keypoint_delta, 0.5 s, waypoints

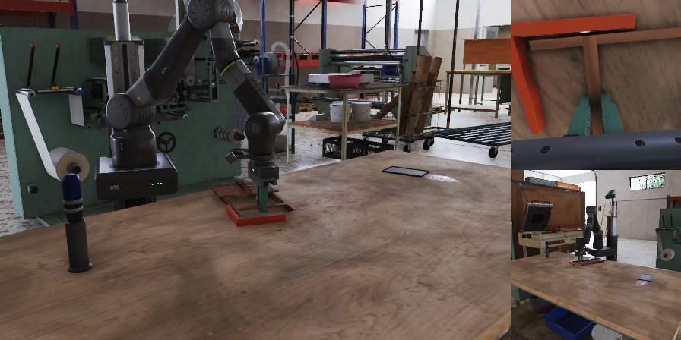R 13 400 1265, 0 100 1, -31 -1 95, 13. Base. Camera 420, 0 23 97, 100 1 0

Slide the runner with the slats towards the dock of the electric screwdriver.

R495500498496500513504500488 B500500500
